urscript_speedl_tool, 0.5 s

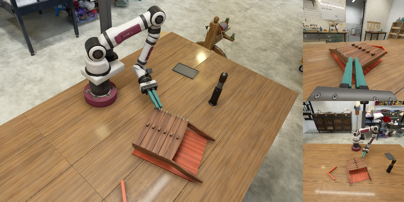R 95 736 678, 42 18 -89, -90 3 -42, 6. Camera 829, 6 72 69, 100 -8 0

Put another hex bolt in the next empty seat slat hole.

speedl(in_tool([-0.008, 0.001, 0.002, 0.00, 0.00, 0.00]), a=5)
rq_move(254)
